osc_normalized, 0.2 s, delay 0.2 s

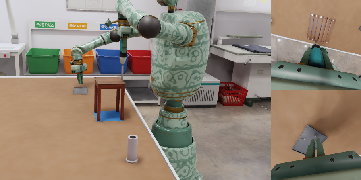R 555 -361 50, -12 12 -99, -71 -71 0, 7. L 361 163 358, -1 1 -100, 1 -100 -1, 34. Base. Camera 621 1620 588, -21 -94 -28, -98 21 5

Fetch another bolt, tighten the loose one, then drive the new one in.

[0.000, 0.000, 0.000, 0.000, 0.000, 0.000, 0.84, 0.005, -0.005, 0.000, 0.000, 0.000, 0.000, 1.00, 0.000, 0.000, 0.000]
